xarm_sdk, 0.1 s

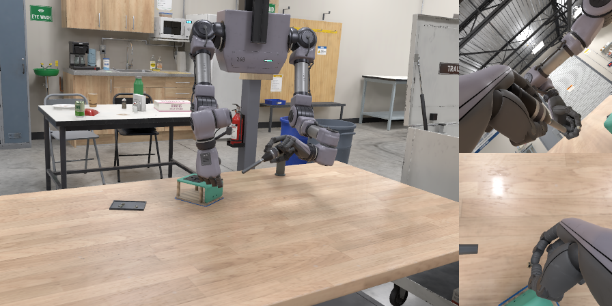R 529 -235 102, -54 37 -75, 77 -14 -62, 0, tips 15 40 108, 21 52 109, 5 44 67, -12 41 60, -27 39 54. L 508 -51 189, 24 -87 -43, 6 45 -89, 25, tips 14 -28 124, 22 -68 125, 5 -68 125, -12 -43 56, -28 -40 51. Base. Camera 1993 -580 560, -94 24 -23, 23 97 6
right.set_servo_cartesian([529.3, -235.3, 102.3, -140.6, -12.2, 70.0])
right.set_gripper_position(0)
right.move_thumb(15.1, 40.4, 107.9)
right.move_index(21.3, 51.8, 109.5)
right.move_middle(5.0, 43.5, 67.3)
right.move_ring(-11.5, 41.0, 59.9)
right.move_little(-27.4, 38.9, 54.2)
left.set_servo_cartesian([508.2, -50.7, 189.3, -115.8, 9.1, -168.9])
left.set_gripper_position(224)
left.move_thumb(14.3, -27.6, 123.8)
left.move_index(22.4, -68.1, 125.0)
left.move_middle(5.0, -67.8, 125.2)
left.move_ring(-11.8, -42.8, 55.6)
left.move_little(-27.7, -39.8, 50.9)
base.move(0.0, 0.0, 0.0)

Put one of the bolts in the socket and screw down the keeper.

right.set_servo_cartesian([540.8, -200.2, 110.1, -136.2, -12.8, 80.5])
right.move_thumb(16.0, 43.3, 106.1)
right.move_index(21.3, 47.8, 106.7)
right.move_middle(5.0, 43.5, 67.7)
right.move_ring(-11.4, 40.9, 60.2)
right.move_little(-27.1, 38.8, 54.3)
left.set_servo_cartesian([509.6, -50.7, 188.3, -115.8, 9.3, -169.0])
left.set_gripper_position(95)
left.move_thumb(18.8, -58.6, 110.9)
left.move_index(21.4, -52.3, 120.1)
left.move_middle(5.0, -54.9, 120.2)
left.move_ring(-11.6, -42.2, 56.1)
left.move_little(-27.3, -39.1, 51.4)
base.move(-0.1, 0.0, 0.0)
